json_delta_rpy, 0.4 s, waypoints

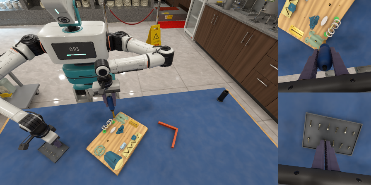R 468 -173 15, 0 0 -100, -55 -83 0, 4. L 338 155 183, 0 1 -100, 2 -100 -1, 33. Base. Camera 801 238 768, -67 12 -73, 15 99 2

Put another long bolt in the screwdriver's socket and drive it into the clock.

{"right": {"position": {"x": -0.1, "y": 0.0, "z": 0.0}, "grip": 0.00}, "left": {"position": {"x": -0.1, "y": -0.1, "z": 1.0}, "grip": 0.18}, "base": {"forward": -0.1, "left": 0.0, "turn_left": 0.0}}
